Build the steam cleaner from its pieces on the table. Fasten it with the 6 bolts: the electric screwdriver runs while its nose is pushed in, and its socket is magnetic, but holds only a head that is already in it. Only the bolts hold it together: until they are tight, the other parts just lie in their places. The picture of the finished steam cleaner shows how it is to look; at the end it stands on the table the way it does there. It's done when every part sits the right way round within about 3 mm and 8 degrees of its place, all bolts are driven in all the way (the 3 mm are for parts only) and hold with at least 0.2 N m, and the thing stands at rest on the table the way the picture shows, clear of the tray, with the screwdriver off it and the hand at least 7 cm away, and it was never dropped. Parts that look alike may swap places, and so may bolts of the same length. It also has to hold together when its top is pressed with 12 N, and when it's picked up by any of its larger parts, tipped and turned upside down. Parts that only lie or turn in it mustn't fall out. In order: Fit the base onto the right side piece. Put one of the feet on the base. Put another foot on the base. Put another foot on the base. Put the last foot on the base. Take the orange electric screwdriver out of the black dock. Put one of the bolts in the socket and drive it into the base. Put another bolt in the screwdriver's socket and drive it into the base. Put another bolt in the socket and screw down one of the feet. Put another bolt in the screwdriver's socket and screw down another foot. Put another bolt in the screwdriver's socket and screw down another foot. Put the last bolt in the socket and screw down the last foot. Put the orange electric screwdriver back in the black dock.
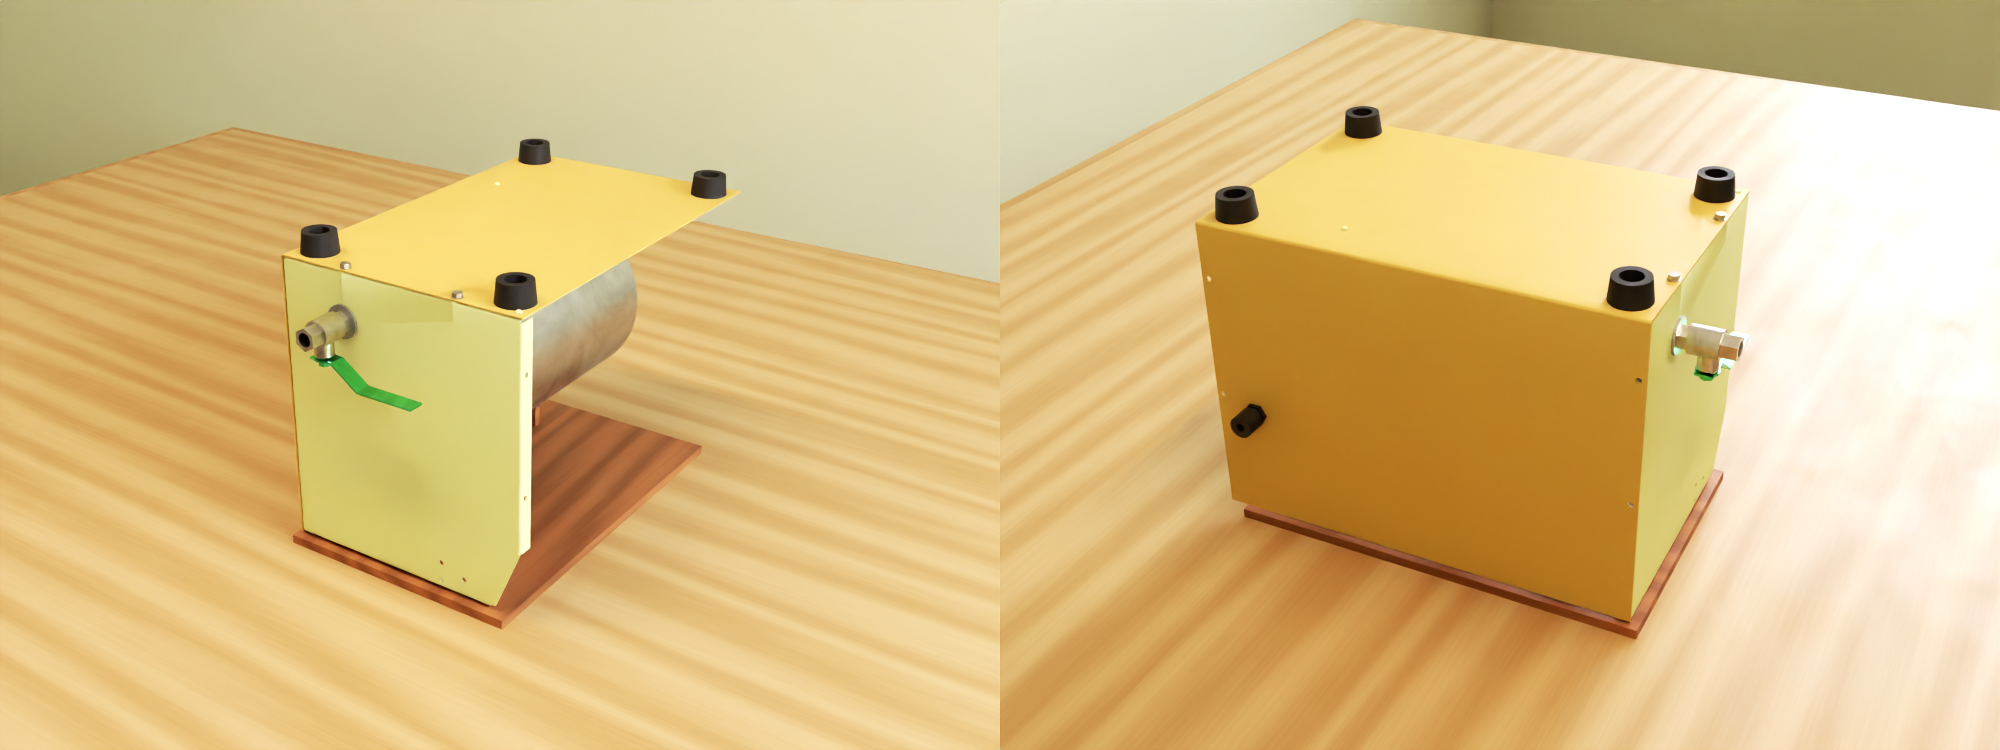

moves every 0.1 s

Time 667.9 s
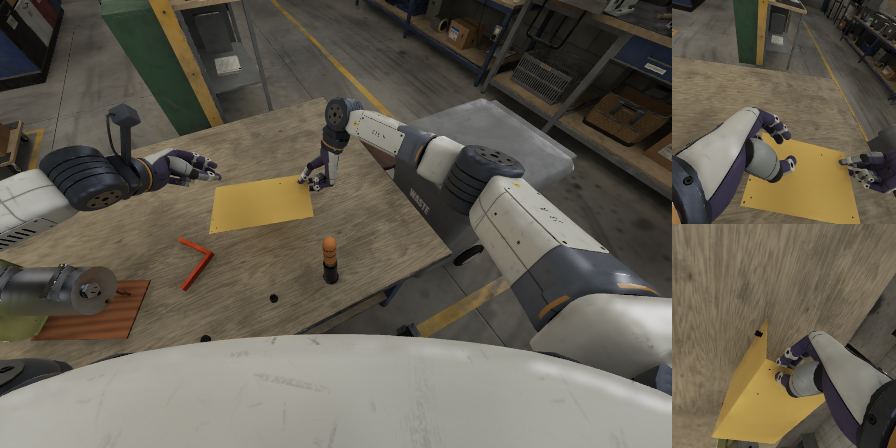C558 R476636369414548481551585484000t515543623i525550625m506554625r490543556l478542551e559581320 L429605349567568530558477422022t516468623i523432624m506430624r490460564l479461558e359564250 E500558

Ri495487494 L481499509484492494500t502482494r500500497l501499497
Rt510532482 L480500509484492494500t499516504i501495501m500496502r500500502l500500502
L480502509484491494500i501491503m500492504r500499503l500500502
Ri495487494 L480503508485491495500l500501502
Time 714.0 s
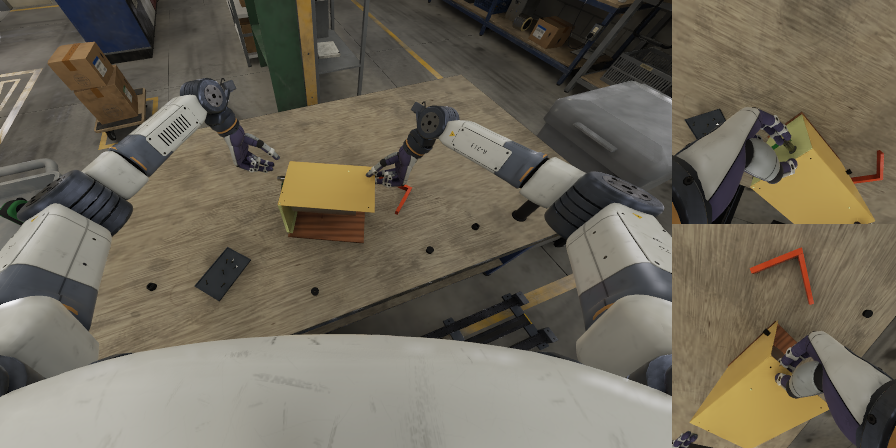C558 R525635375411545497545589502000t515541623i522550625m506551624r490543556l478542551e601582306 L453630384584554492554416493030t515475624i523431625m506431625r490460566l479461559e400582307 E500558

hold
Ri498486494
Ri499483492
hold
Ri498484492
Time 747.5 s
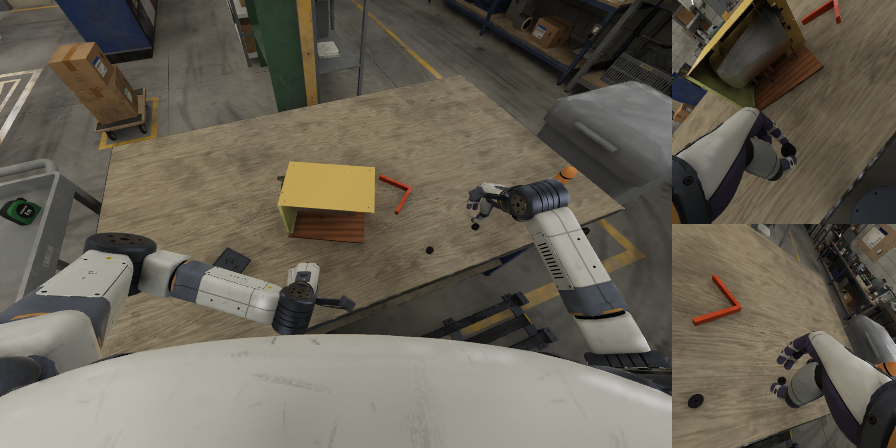C558 R599649352499600500517500599030t515524624i523570625m506569625r490540566l479539559e614615249 L484670304500600500500500400009t516470624i515439625m506455563r490457556l478458551e403605294 E500558

Li502515495
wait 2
L506499499499501497500
L515498499498502494500e503499504
L525496498496504490500t501487496
L531495499496506487500i502514495
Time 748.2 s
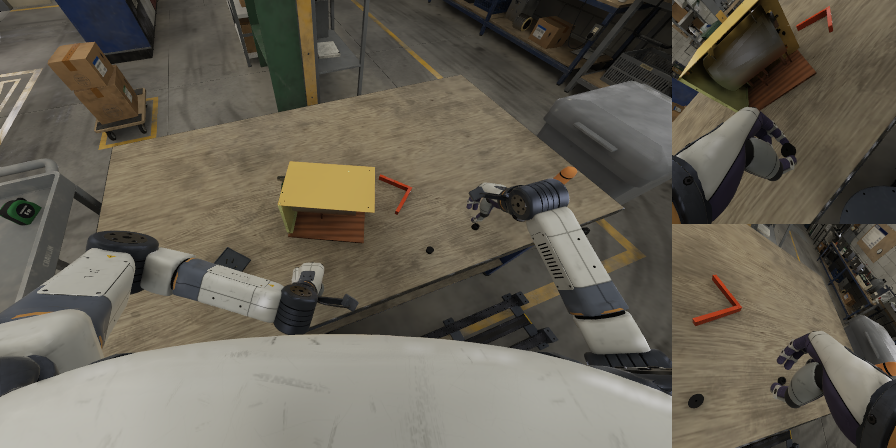C558 R599649352499600500517500599030t515524624i523570625m506569625r490540566l479539559e614615249 L490670303507600497497498400009t516470624i515439625m506455563r490457556l478458551e404605295 E500558

L536494498496507484500e503500502
L537493498496507483500t501486496i502515495
L538490498496506482500t502484496i503516495
L536488499496506482500e504502501
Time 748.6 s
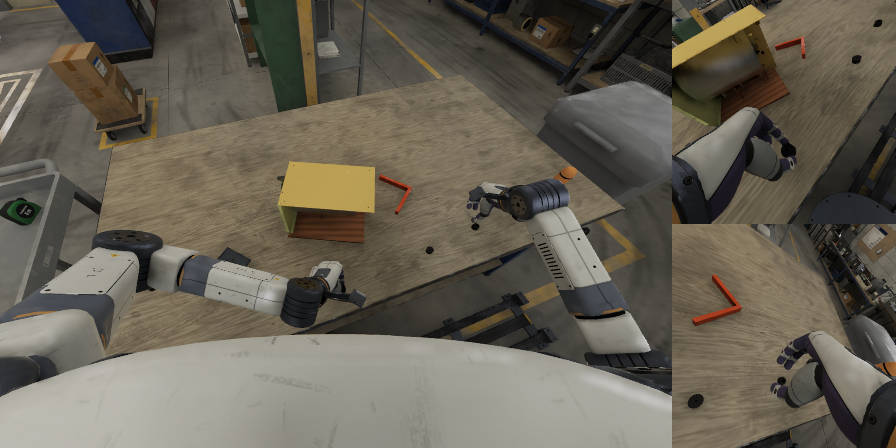C558 R599649353499600500517500599030t515524624i523570625m506569625r490540566l479539559e614615249 L505667302529595490487494401009t516471624i515439625m506455563r490457556l478458551e406606295 E500558

L534485501497506482500
L532483503498505482500t501486496i502514495
L529481504500505482500t500488497i501512496
L527479504500504481500t500490497i501511496e499501497
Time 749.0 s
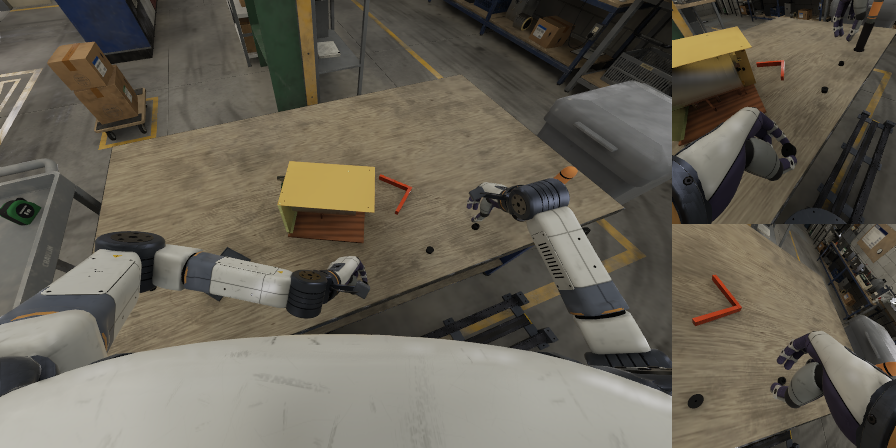C558 R599648352499600500517500599030t515524624i523570625m506569625r490540566l479539559e614615249 L519660303550585485478495403009t516471624i516439625m506455563r490457556l478458551e407607295 E500558

L524477506501504481500t500491498i501510497
L521477508502503481500
L518477511503502482500t501490497
L515475511503502482500
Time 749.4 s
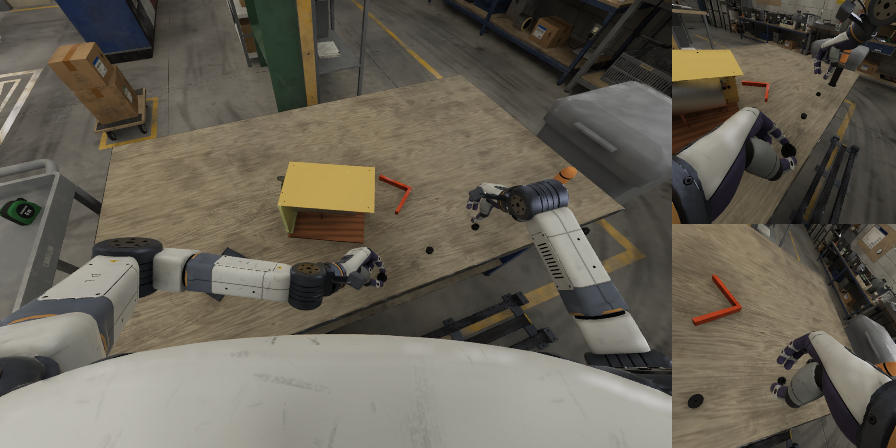C558 R599649352499600500517500599030t515524624i523570625m506569625r490540566l479539559e614615249 L528652305567573484473503404009t516471625i515439625m506455563r490457556l478458551e406608293 E500558

L512473512504502481500
L508472514505501481500t501489497i502511496e494512483
L504472515506499482500t501488497i502513496
L500472515506498482500t501487497
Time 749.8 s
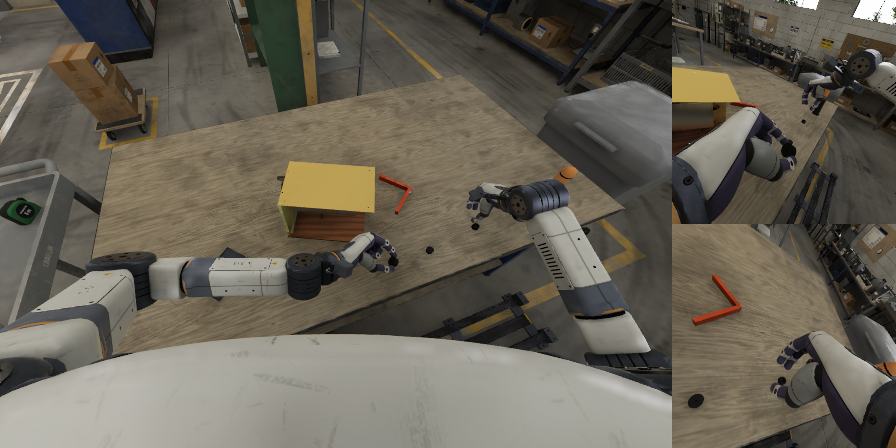C558 R599649352499600500517500599030t515524624i523570625m506569625r490540566l479539559e614615249 L533638311584552487474517405009t516471624i516439625m506455563r490457556l478458551e404612287 E500558

L496473515507498482500t501486496i502514495
L492474516508497483500
L488475517509496484500t501487496
L485475518509496484500i502513496
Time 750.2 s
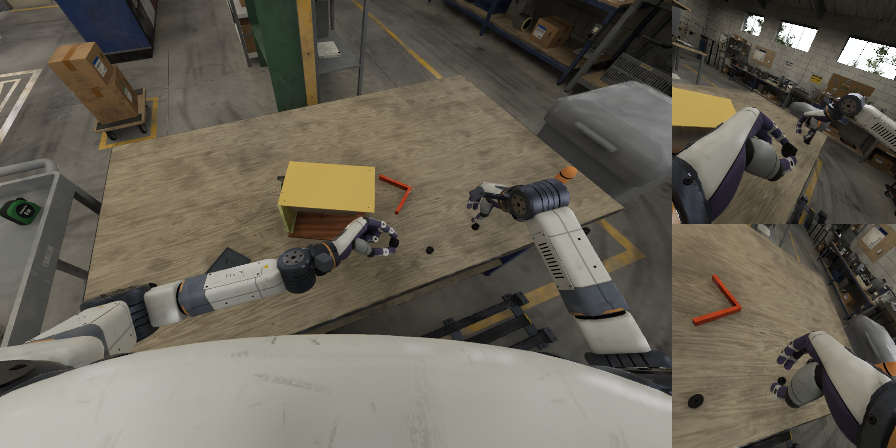C558 R599648352499600500517500599030t515524624i523570625m506569625r490540566l479539559e614615249 L531626318594533494483532407009t516471624i516439625m506455563r490457556l478458551e403621272 E500558

L481477518510495484500
L477478517510494484500t501486496i502513495
L472480515511492485500t501487497
L469481514511492487500e544522439
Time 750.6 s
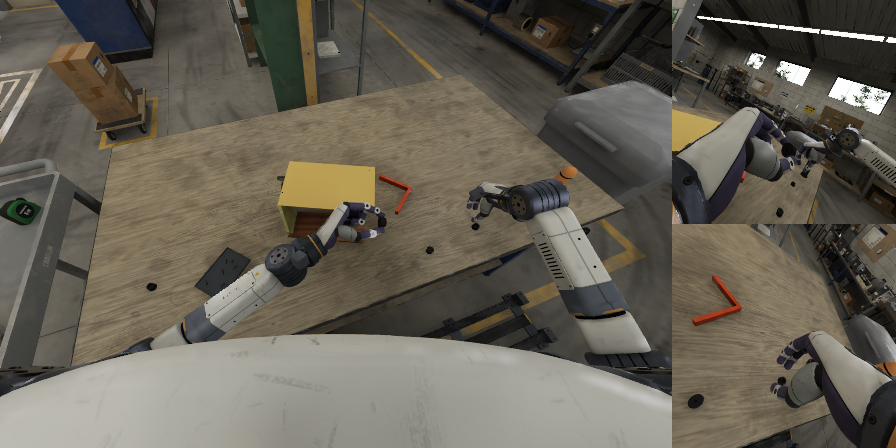C558 R599648352499600500517500599030t515524624i523570625m506569625r490540566l479539559e614615249 L522617325599513504497547412009t516471624i516439625m506455563r490457556l478458551e413633248 E500558

L466484512511491488500t501485496i502515495
L464485511511491488500t502482495i503516495
L463486508512490488500i503516494
L462486505513490489500t501484495e530503475
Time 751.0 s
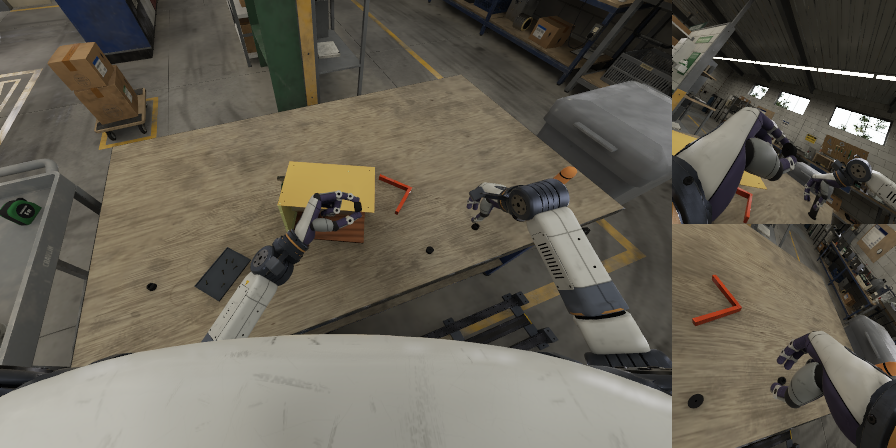C558 R599649352499600500517500599030t515524624i523570625m506569625r490540566l479539559e614615249 L507610330598496517516559421008t516470624i516439625m506455563r490457556l478458551e429637231 E500558

L460488503513489490500t501486496i502515495e518500482
L459490502513489491500t501487496i502513495e508499488
L458492499513489492500e502499489
L457494495513489493500t501488497i502512496e497498489
